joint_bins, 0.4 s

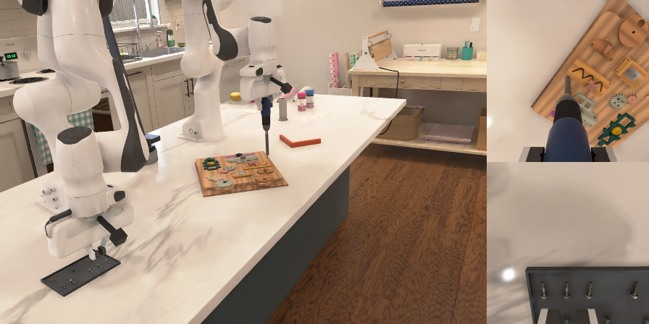R joints -4 20 -24 148 29 16 -47, 419 -601 50, 0 0 -100, -13 -99 0, 10. L joints -5 -4 35 140 3 43 15, 475 125 227, 1 0 -100, -21 -98 0, 35. Camera 1167 -1151 567, -50 80 -35, 86 51 -6

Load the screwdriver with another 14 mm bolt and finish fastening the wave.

126 130 130 127 131 127 127 62 128 129 128 128 127 127 128 78
